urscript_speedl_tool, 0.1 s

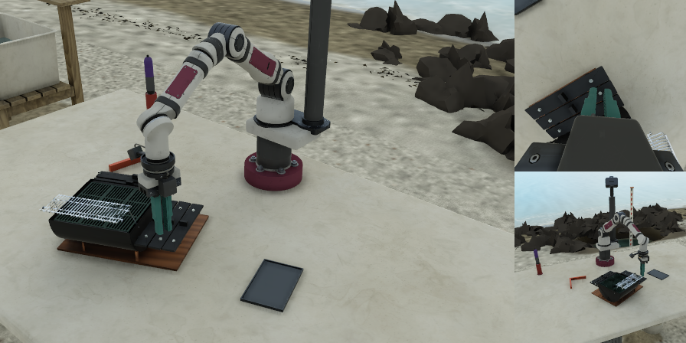R -194 720 1044, 0 100 0, -76 0 -65, 11. Camera 839, 1 49 87, 100 -1 0

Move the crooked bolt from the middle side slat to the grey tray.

speedl(in_tool([0.000, 0.000, 0.010, 0.00, 0.00, 0.00]), a=5)
rq_move(220)
